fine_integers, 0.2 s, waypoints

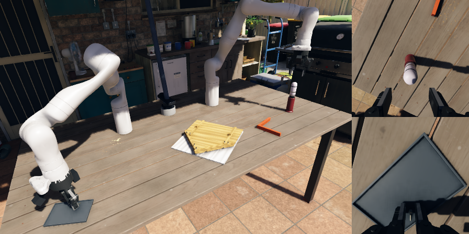R 517 -655 31, -2 5 -100, -92 -40 0, 14. L 451 651 256, 0 0 -100, -87 -50 0, 56. Camera 1196 -535 641, -80 39 -46, 47 88 -7
51738,-65500,3085,-26034,17055,642,1438,45089,65096,25606,-27164,15757,82,5618

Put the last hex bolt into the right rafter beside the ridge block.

51696,-65591,2881,-25866,17212,651,1439,45107,65117,25587,-27136,15813,-40,5618
